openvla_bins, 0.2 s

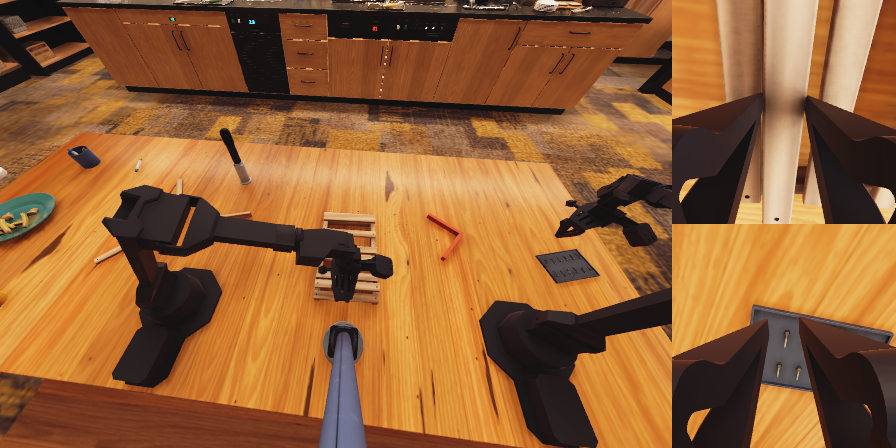R 679 32 672, 0 59 81, 91 -33 25, 17. L 18 165 621, 0 59 81, 7 -81 59, 22. Camera 659, 0 -59 -81

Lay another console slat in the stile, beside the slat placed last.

142 149 129 129 147 153 66 128 129 130 128 128 128 78
